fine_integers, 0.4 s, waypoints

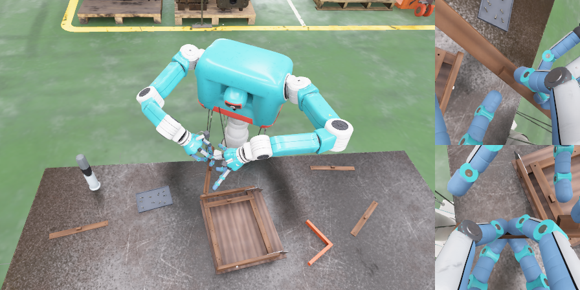R 482 43 217, -28 64 -72, 79 -28 -55, 3, tips 0 -8 123, 8 0 122, 0 9 123, -9 0 122. L 527 90 228, 18 -69 -70, 27 -65 71, 22, tips 0 18 123, 96 0 109, 0 -17 123, -96 0 109. Base. Camera 1127 331 1105, -61 -24 -76, -42 91 4
48243,4264,21694,-20447,-12063,-1210,290,0,-766,12316,833,0,12230,0,865,12340,-926,0,12246,52713,8978,22831,23133,4149,795,2171,0,1772,12331,9582,0,10897,0,-1739,12313,-9599,0,10881,0,0,0

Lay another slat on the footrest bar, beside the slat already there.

48243,4274,21701,-20442,-12063,-1215,0,0,603,11450,-867,-400,11130,-200,-1135,11040,774,-400,11246,52919,7825,21678,23050,4309,712,2190,0,1778,12330,9624,0,10883,0,-1766,12284,-9622,0,10875,0,0,1
